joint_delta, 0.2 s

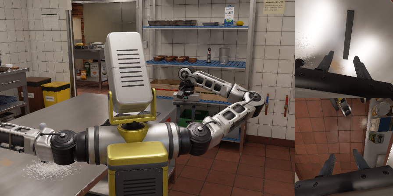R joints 121 64 -89 117 -63 109 -103, 335 -262 238, 0 0 -100, 33 94 0, 50. L joints 115 72 -113 55 -84 95 -27, 415 608 121, -1 -1 -100, 14 99 -1, 56. Torso joints 271. Base. Camera -890 89 653, 96 -14 -24, -15 -99 -1

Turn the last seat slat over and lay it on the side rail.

L478478502436509483528500 B500500500
